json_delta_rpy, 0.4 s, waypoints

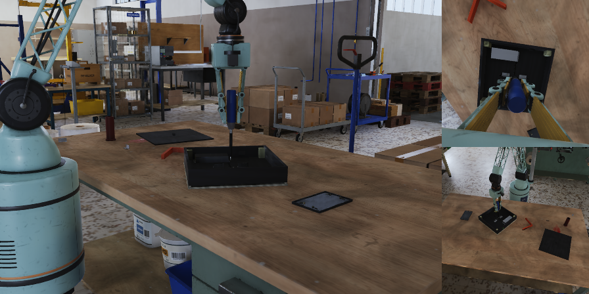R 379 -533 198, 2 -1 -100, 28 -96 2, 31. Base. Camera -1076 -732 419, 96 15 -22, 16 -99 0

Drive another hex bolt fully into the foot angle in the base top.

{"arm": {"position": {"x": -12.4, "y": 34.0, "z": -2.7}, "grip": 0.00}, "base": {"forward": -0.1, "left": 0.0, "turn_left": 0.0}}
